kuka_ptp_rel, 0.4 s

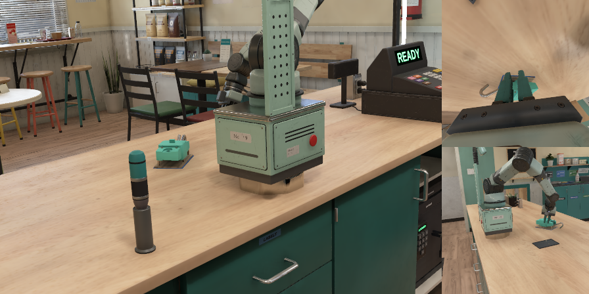R joints 75 63 52 119 -40 35 -62, 346 -160 106, 4 45 -89, -88 43 18, 15. Camera -1038 1251 552, 68 -69 -26, -72 -69 -5

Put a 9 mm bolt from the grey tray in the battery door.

PTP_REL {A1 14.65, A2 13.57, A3 5.67, A4 -10.44, A5 0.83, A6 16.85, A7 -26.47}
